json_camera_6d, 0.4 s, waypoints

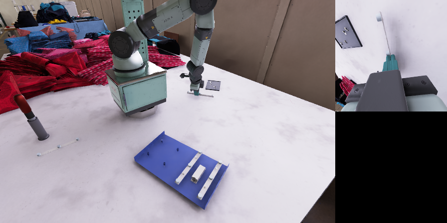R 187 -118 1065, 19 52 84, -32 84 -44, 1. Camera 553, -3 -82 -58
{"arm": {"position": [0.187, -0.118, 1.065], "rotation": [0.928, 0.188, -0.322, -0.323, 0.836, -0.443], "gripper": 0.001}}

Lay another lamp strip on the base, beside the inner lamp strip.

{"arm": {"position": [0.186, -0.108, 1.071], "rotation": [0.899, 0.233, -0.370, -0.329, 0.919, -0.220], "gripper": 0.000}}
